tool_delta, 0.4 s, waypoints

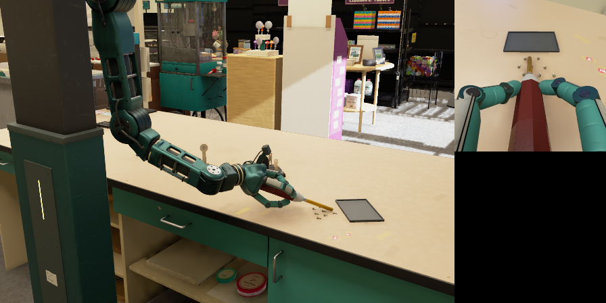R 171 489 1209, 89 45 4, -18 44 -88, 24, tips 0 -21 151, 18 11 151, -16 9 151. Base. Camera 543, 0 28 96, 100 1 0

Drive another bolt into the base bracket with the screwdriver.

R499495500500500500485t499526486i483477487m519478484 B500500500
